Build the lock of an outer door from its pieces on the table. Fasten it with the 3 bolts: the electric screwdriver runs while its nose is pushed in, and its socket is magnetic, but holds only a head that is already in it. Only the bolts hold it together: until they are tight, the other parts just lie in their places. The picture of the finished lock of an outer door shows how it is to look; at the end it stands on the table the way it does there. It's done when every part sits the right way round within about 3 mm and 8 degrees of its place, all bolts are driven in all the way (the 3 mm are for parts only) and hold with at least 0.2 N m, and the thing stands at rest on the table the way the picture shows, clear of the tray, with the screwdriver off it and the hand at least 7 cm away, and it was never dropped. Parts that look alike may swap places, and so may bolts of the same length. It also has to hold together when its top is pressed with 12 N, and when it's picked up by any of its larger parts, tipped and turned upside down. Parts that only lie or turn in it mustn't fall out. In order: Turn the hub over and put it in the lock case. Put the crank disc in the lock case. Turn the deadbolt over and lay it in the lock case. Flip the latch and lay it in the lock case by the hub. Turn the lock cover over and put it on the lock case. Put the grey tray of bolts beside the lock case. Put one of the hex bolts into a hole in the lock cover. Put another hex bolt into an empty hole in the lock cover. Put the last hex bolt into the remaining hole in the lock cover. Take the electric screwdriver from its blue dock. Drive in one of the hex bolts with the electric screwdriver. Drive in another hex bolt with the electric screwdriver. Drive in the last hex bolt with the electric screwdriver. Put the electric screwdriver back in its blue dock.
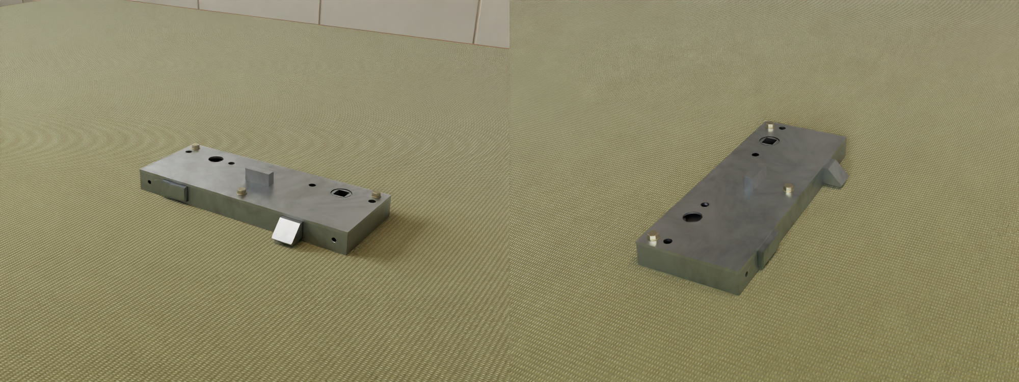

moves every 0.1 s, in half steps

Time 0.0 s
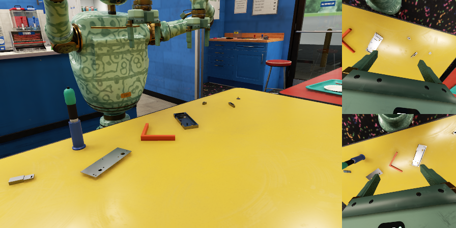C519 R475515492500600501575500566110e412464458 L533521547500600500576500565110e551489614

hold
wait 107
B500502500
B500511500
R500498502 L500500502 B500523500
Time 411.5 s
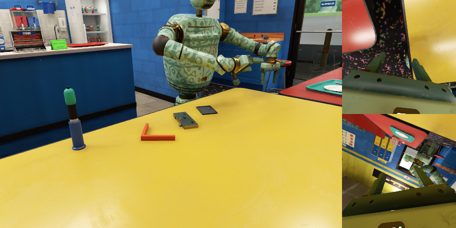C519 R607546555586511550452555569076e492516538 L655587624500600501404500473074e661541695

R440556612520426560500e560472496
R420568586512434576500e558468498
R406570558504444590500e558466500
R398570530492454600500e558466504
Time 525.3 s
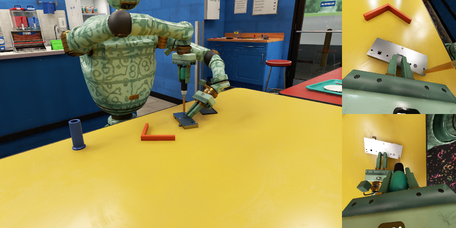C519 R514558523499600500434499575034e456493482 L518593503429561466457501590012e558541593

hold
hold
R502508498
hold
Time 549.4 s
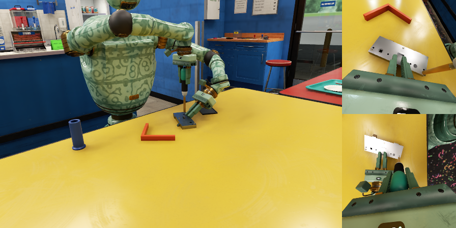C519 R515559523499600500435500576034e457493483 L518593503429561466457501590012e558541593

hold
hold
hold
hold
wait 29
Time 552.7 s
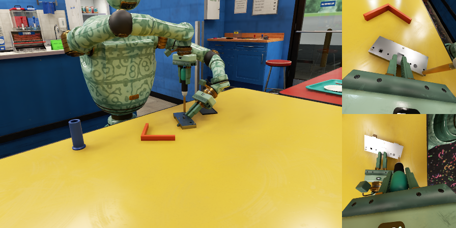C519 R515559523499600500435500576034e457493483 L518593503429561466457501590012e558541593

hold
hold
hold
hold
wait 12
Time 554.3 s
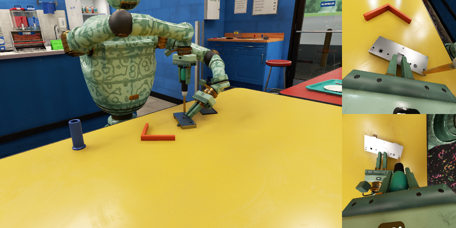C519 R515559523499600500435500576034e457493483 L518593503429561466457501590012e558541593

hold
hold
hold
hold
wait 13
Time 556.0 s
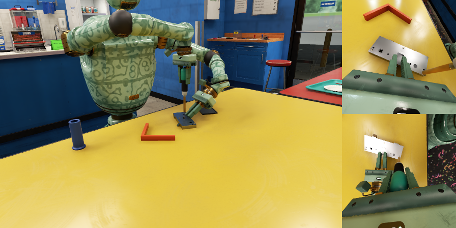C519 R515559523499600500435500576034e457493483 L518593503429561466457501590012e558541593

hold
hold
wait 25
R500506500
R500500500
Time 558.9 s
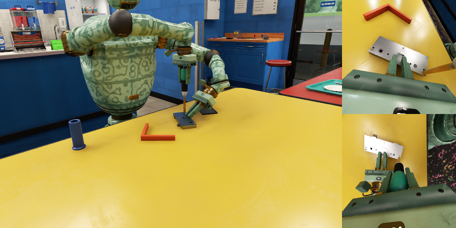C519 R515559523499600500435500576034e457493483 L518593503429561466457501590012e558541593

R498492500
R498484500
R496470492
R494450484
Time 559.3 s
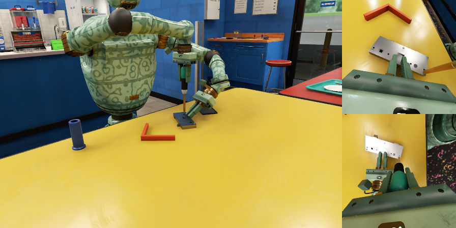C519 R515556522499600500435499576034e456491483 L518593503429561466457501590012e558541593

R488446470
R484448454
R480468442
R478494436
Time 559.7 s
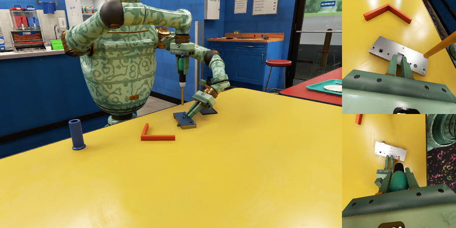C519 R512546513499600500435500576034e450485478 L518593503429561466457501590012e558541593

R480524440
R482542448
R486540466
R492528480
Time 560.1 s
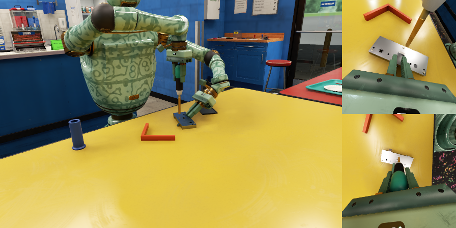C519 R508553502499600500434499576034e445488471 L518593503429561466457501590012e558541593

R496514492 L500502502
R498504498
hold
L498504500
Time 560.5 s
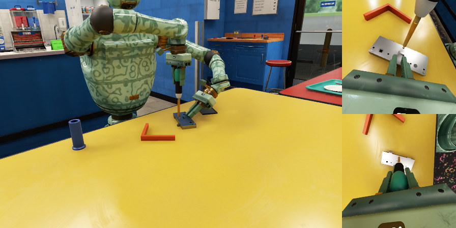C519 R507556501499600500435499576034e444490470 L518593503429561466457501590012e558541593

hold
hold
L500504502
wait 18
R500500500
R500504500
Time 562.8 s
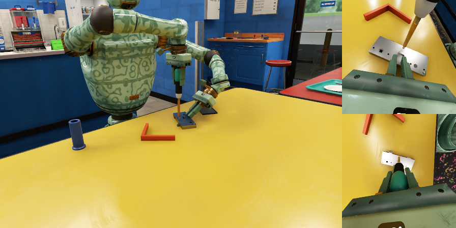C519 R508556501499600500435499576034e444490470 L518593503429561466457501590012e558541593

R500508500
R500508500
R500508500
R500510500
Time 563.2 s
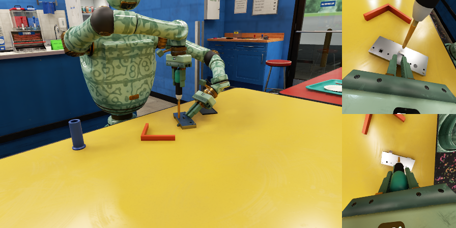C519 R508557501499600500435499576034e445491470 L518593503429561466457501590012e558541593

L500502500
hold
R498508500500500500500 L500504500
hold
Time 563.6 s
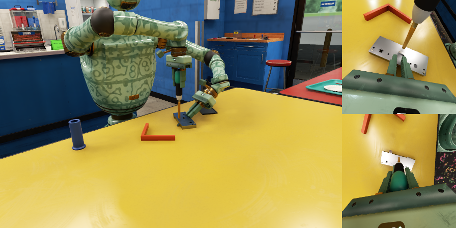C519 R508558501499600500434500575034e445491470 L518593503429561466457501590012e558541593

R498506500
hold
R500508500
hold
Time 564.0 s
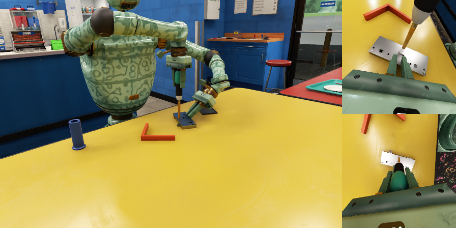C519 R508558501499600500434500575034e445491470 L518593503429561466457501590012e558541592

hold
R498506500
R498508500
hold
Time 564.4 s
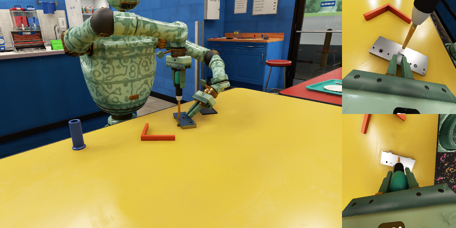C519 R508558501499600500434500575034e445491470 L518593503429561466457501590012e558541592

hold
R500508500
hold
hold
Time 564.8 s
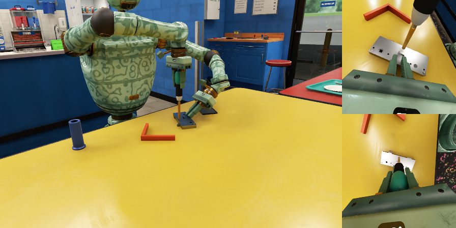C519 R508559501499600500434500575034e445492470 L518593503429561466457501590012e558541592

hold
R498508500
hold
hold
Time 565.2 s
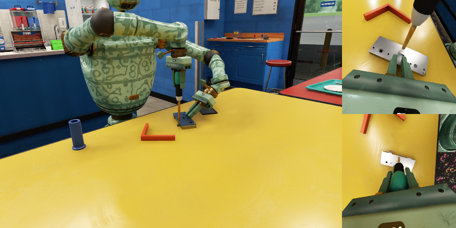C519 R508559501499600500434500575034e445492470 L518593503429561466457501590012e558541592

R500508500
hold
hold
R498508500
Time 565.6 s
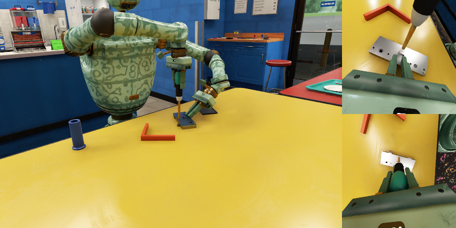C519 R508559501499600500434500575034e445492470 L518593503429561466457501590012e558541592

hold
hold
R500508498
hold
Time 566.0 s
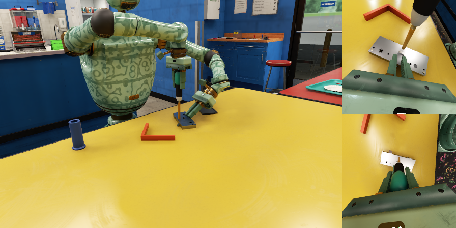C519 R508559501499600500434499575034e445492470 L518593503429561466457501590012e558541592

hold
R498508500
hold
R500510500
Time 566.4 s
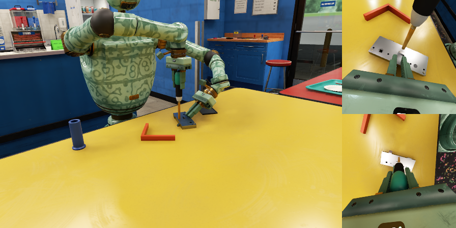C519 R508559501499600500434500575034e445492470 L518593503429561466457501590012e558541592

R500508500
hold
hold
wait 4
Re500520494
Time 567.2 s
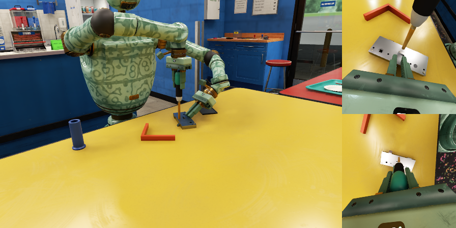C519 R508559501499600500434500575034e445492470 L518593503429561466457501590012e558541592

hold
hold
hold
hold
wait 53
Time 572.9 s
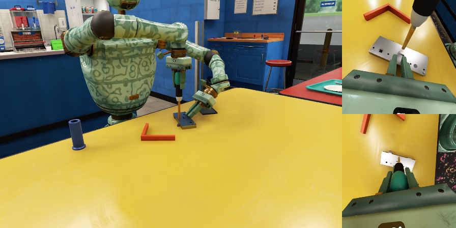C519 R508559501499600500434500575034e445494469 L518593503429561466457501590012e558541592

hold
hold
hold
R498504500
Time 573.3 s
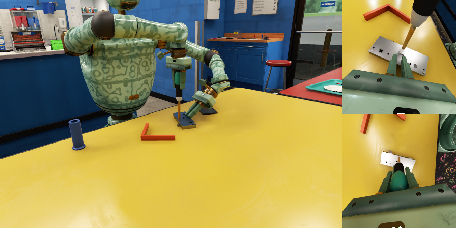C519 R508559501499600500434500575034e445494469 L518593503429561466457501590012e558541592

R498500500
R498490498
R500482496
R508476490
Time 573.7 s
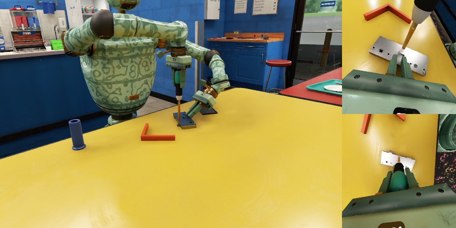C519 R508558501499600500434499575034e444493469 L518593503429561466457501590012e558541593

R520470480 L498502502
R534476464
R546484450
R550498446 L500504500
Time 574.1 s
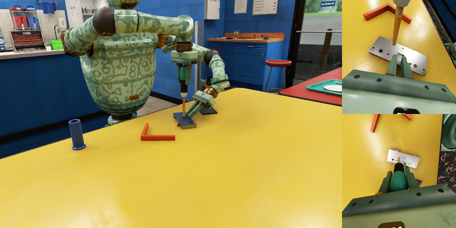C519 R515553493499600500434499575034e447491472 L518593503429561466457501590012e558541593

R548508450
R536512462
R524512474
hold
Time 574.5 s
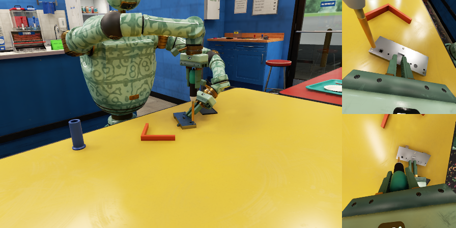C519 R523555485499600500434499575034e452494476 L518593503429561466457501590012e558541593

R502500496
hold
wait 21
R500498502
R500502502
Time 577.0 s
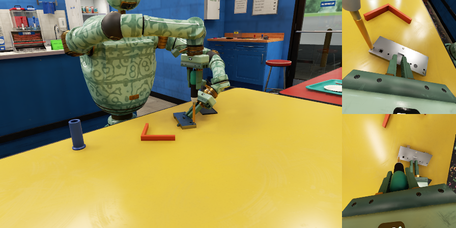C519 R523556485499600500434499576034e452495476 L518593503429561466457501590012e558541593

R500506504
R500508502
R500510502 L500502502
R500512500
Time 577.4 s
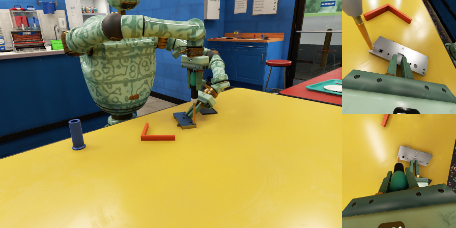C519 R523557485499600500435499576034e452496476 L518593503429561466457501590012e558541593

hold
R500506500 L500504500
hold
R498508500
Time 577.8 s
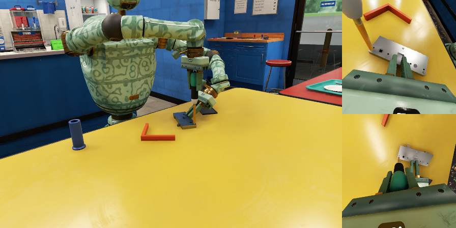C519 R523558485500600500434500575034e452496476 L518593503429561466457501590012e558541593

R498508500
R498508500
hold
R498508500
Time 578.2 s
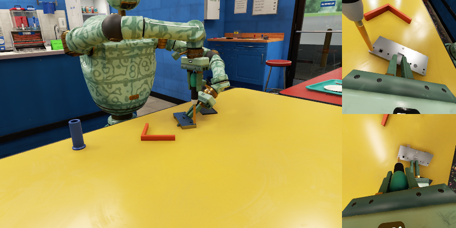C519 R523558485500600500434500576034e452496476 L518593503429561466457501590012e558541593

hold
R498508500
hold
R498508500
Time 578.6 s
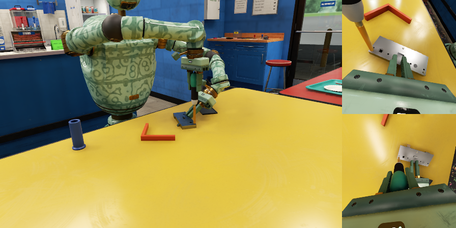C519 R523558485500600500434500576034e452496476 L518593503429561466457501590012e558541593

hold
R498508500
hold
R498508500
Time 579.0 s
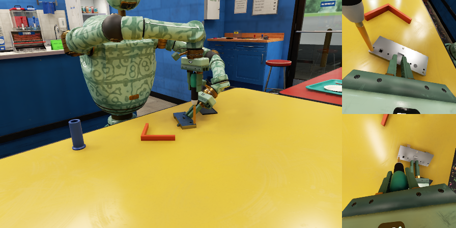C519 R523559485500600500434500576034e452496476 L518593503429561466457501590012e558541593

R498510500
hold
hold
hold
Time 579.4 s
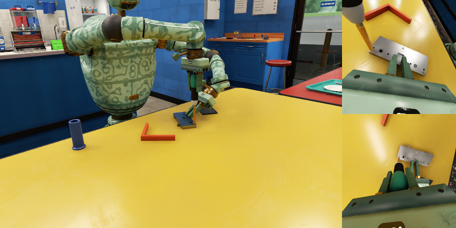C519 R523559485500600500434500576034e452497476 L518593503429561466457501590012e558541593

hold
hold
R498508500
hold
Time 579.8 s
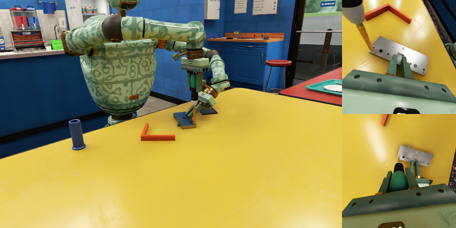C519 R523559485500600500434500576034e452497476 L518593503429561466457501590012e558541593

R498510500
hold
hold
hold
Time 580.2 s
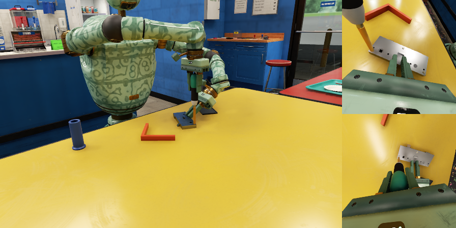C519 R523559485500600500434500576034e452497476 L518593503429561466457501590012e558541593

hold
hold
hold
R498510500
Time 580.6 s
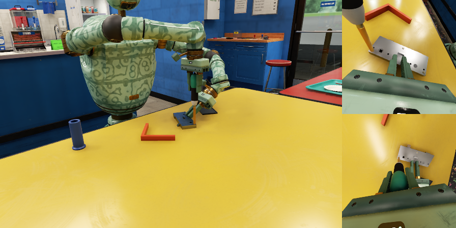C519 R523559485500600500434500575034e452497476 L518593503429561466457501590012e558541593

hold
hold
hold
hold
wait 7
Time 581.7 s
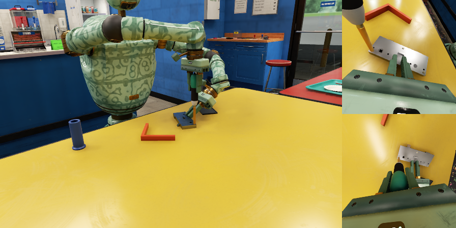C519 R523559485500600500434500576034e452497476 L518593503429561466457501590012e558541593

hold
hold
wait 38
R498508500
R498506500
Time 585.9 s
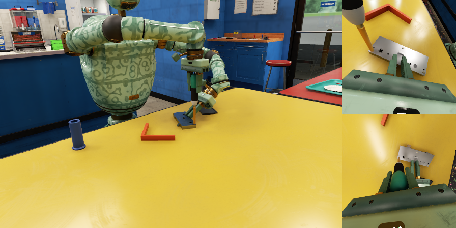C519 R523559485500600500434500576034e452497476 L518593503429561466457501590012e558541593

R498504500
R498498500
R498492500
R498484502
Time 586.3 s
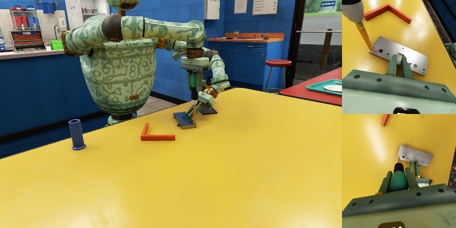C519 R523558485500600500434500576034e452496476 L518593503429561466457501590012e558541593

R496476502
R496470502 L498502502
R498474500
R500482500
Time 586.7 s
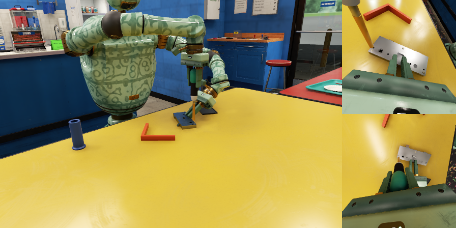C519 R523554485499600500435499576034e452493476 L518593503429561466457501590012e558541593

R500488500 L500504500
hold
hold
hold
hold
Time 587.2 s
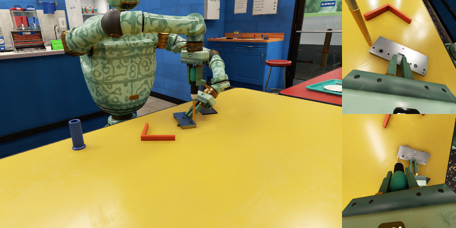C519 R523552485499600500434499576034e452493477 L518593503429561466457501590012e558541592

hold
hold
hold
hold
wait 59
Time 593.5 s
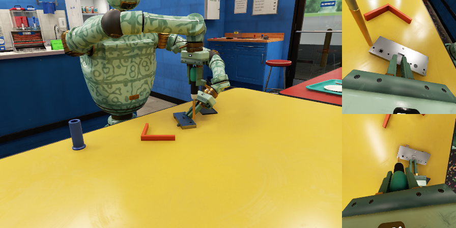C519 R523552485499600500434499576034e452493477 L518593503429561466457501590012e558541592

hold
hold
hold
hold
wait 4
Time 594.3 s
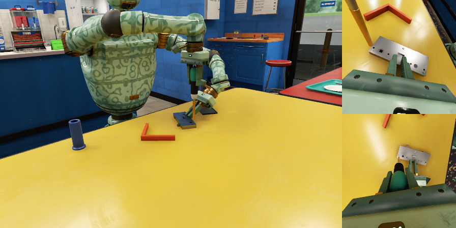C519 R523552485499600500434499576034e452493477 L518593503429561466457501590012e558541592

hold
hold
hold
hold
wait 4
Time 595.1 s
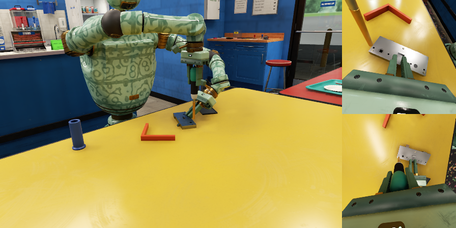C519 R523552485499600500434499576034e452493477 L518593503429561466457501590012e558541592

hold
hold
hold
hold
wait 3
